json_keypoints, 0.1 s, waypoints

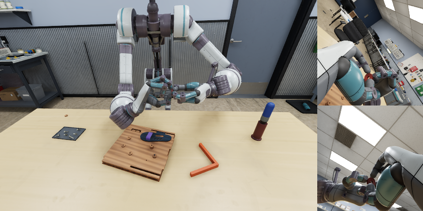R 721 136 299, 0 100 -1, 0 1 100, 8, tips 25 38 132, 26 78 135, 9 55 81. L 721 130 299, 0 -100 0, -100 0 0, 9, tips 24 -37 133, 26 -76 135, 9 -55 81. Base. Camera 1233 127 550, -85 -9 -52, -8 100 -3
{"right": {"points": [721.1, 16.0, 300.3, 721.0, 135.8, 285.1, 721.1, 136.1, 313.0], "thumb": [24.6, 38.4, 132.2], "index": [26.3, 78.2, 134.5], "middle": [8.8, 55.2, 80.7]}, "left": {"points": [721.4, 249.7, 299.7, 707.2, 129.7, 299.3, 735.8, 129.7, 299.2], "thumb": [24.1, -36.5, 133.4], "index": [26.5, -75.7, 135.0], "middle": [8.8, -55.4, 80.6]}, "base": [0.0, 0.0, 0.000]}

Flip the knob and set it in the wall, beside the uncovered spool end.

{"right": {"points": [721.0, 16.5, 299.5, 720.8, 136.3, 285.2, 720.8, 136.7, 310.8], "thumb": [24.7, 40.4, 132.1], "index": [26.5, 75.8, 133.8], "middle": [8.8, 55.2, 80.5]}, "left": {"points": [721.7, 249.7, 299.9, 711.0, 129.8, 299.4, 731.0, 129.7, 299.3], "thumb": [24.2, -40.0, 131.8], "index": [27.4, -72.3, 134.1], "middle": [8.8, -55.4, 80.5]}, "base": [0.4, 0.1, 0.000]}
